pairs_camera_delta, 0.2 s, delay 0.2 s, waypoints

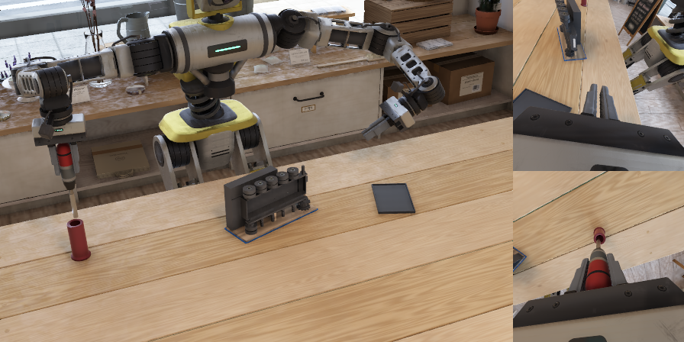R -432 -7 1628, 3 88 48, -98 13 -16, 31. L 306 -101 1969, -81 57 11, -20 -46 87, 7. Base. Camera 1752, -4 -88 -47

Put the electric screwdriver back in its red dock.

R: position x=-2 y=+64 z=+32 rotation rx=-0.1 ry=-0.1 rz=+0.0 grip=-10 | L: position x=+1 y=+0 z=+0 rotation rx=+0.1 ry=+0.1 rz=-0.1 grip=+1 | base forward=+0 left=+0 turn_left=+0.0
